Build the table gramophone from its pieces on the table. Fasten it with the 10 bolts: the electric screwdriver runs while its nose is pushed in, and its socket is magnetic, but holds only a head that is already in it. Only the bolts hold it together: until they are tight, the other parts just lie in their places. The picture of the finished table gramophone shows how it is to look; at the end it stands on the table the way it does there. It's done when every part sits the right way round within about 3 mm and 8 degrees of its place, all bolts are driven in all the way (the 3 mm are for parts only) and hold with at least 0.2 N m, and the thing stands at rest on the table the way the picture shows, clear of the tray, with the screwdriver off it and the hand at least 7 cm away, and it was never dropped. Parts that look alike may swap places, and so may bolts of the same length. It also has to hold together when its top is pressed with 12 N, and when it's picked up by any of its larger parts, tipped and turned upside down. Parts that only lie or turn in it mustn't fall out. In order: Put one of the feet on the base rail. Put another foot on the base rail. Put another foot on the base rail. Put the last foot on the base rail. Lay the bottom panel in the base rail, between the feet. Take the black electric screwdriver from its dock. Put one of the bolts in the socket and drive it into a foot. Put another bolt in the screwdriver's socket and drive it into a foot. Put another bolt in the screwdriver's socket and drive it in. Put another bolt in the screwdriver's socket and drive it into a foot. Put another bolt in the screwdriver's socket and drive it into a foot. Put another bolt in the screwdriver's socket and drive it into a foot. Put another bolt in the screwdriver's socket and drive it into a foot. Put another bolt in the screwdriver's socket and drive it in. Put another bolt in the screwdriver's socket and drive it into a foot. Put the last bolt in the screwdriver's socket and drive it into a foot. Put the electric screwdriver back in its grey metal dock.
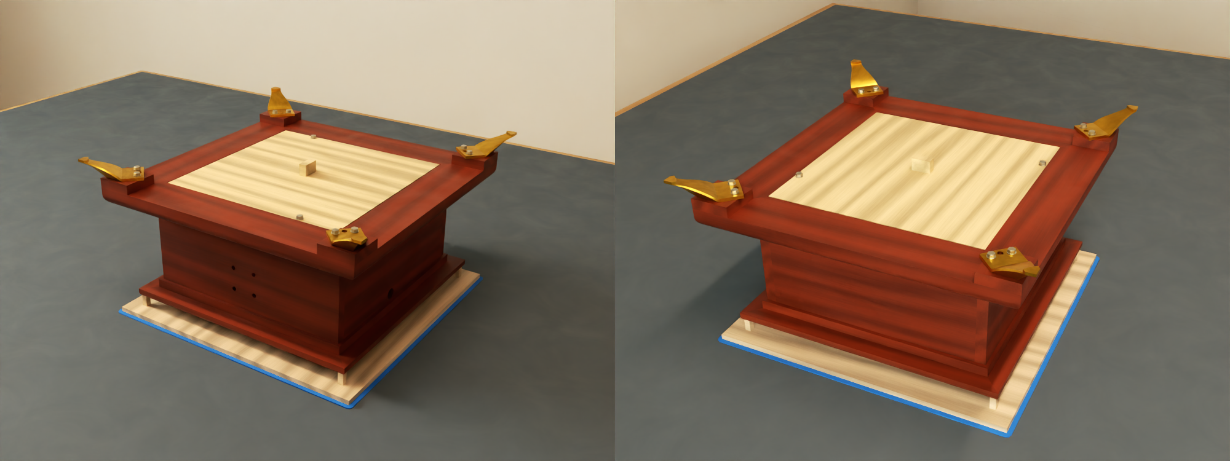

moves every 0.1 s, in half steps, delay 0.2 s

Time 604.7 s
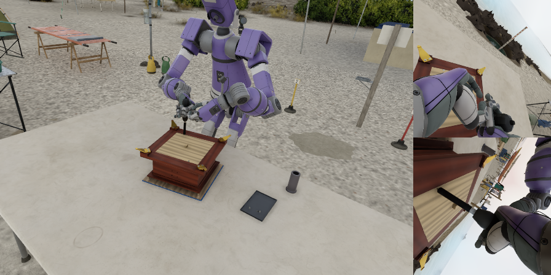C530 R483628516453512413588507453000t512551618i520532617m507541572r490539569e457632635 L496620516428535561544454578003t518466606i518440608m507456574r490460566e590625554

R500510500
hold
hold
hold
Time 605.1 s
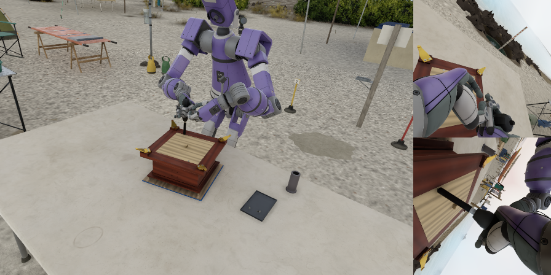C530 R483628516453512413588507453000t512551618i520532617m507541572r490539569e457632635 L496620516428535561544454578003t518466606i518440608m507456574r490460566e590625554

R500510500
hold
hold
hold
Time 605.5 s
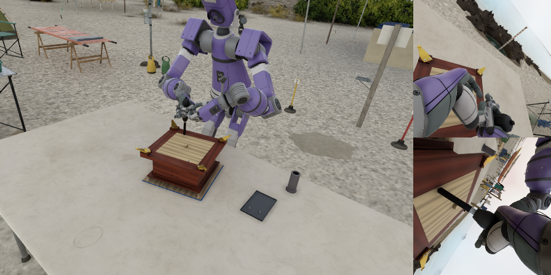C530 R483628516453512413588507453000t512551618i520532617m507541572r490539569e457633635 L496620516428535561544454578003t518466606i518440608m507456574r490460566e590625554

R500510500
hold
hold
R500510500
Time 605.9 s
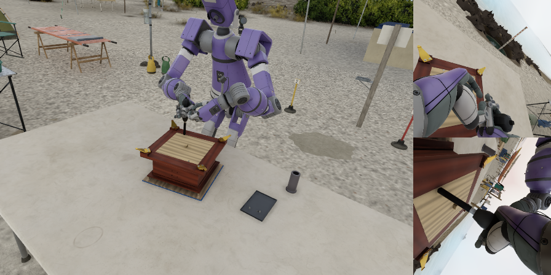C530 R483628516453512413588507453000t512551618i520532617m507541572r490539569e457633635 L496620516428535561544454578003t518466606i518440608m507456574r490460566e590625554

hold
hold
R500510500
hold
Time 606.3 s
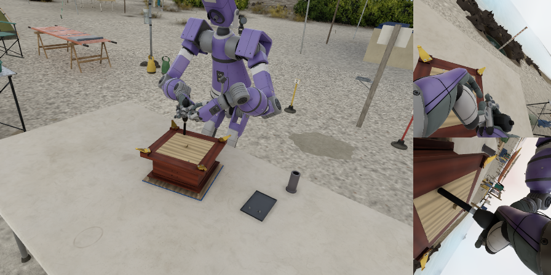C530 R483628516453512413588507453000t512551618i520532617m507541572r490539569e457633636 L496620516428535561544454578003t518466606i518440608m507456574r490460566e590625554

hold
R501510498
hold
R500510500
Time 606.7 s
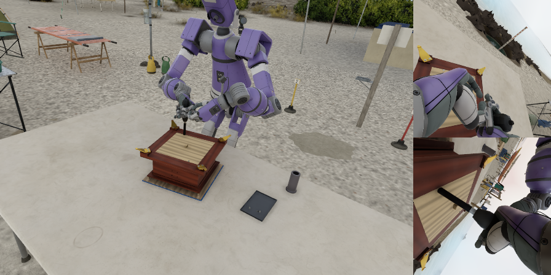C530 R483628516453512413588507453000t512551618i520532617m507541572r490539569e457633636 L496620516428535561544454578003t518466606i518440608m507456574r490460566e590625554

hold
hold
hold
hold
